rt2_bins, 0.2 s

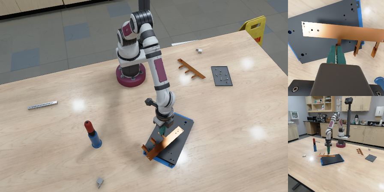R 434 35 89, 3 -1 -100, 42 -91 2, 2. Camera 839 -153 972, -57 15 -81, 29 96 -2

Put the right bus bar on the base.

0 115 156 119 127 131 166 255
